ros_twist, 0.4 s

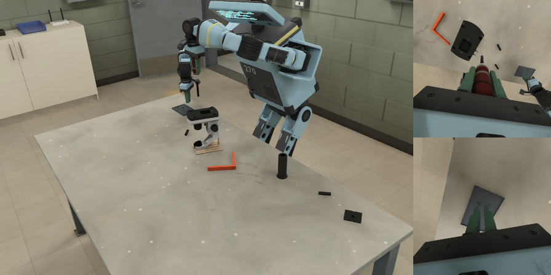R 335 -376 78, 0 0 -100, 80 60 0, 11. L 474 -16 395, 0 0 -100, 0 -100 0, 31. Base. Camera 1374 1518 983, -46 -75 -48, -83 55 -6

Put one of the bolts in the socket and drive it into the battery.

right_twist: {linear: {x: -0.024, y: -0.018, z: -0.098}, angular: {x: 0.01, y: 0.00, z: 0.53}}
right_gripper: {position: 0.011}
left_twist: {linear: {x: 0.012, y: -0.087, z: 0.004}, angular: {x: 0.00, y: 0.00, z: 0.00}}
left_gripper: {position: 0.021}
cmd_vel: {linear: {x: 0.000, y: 0.000}, angular: {z: 0.000}}
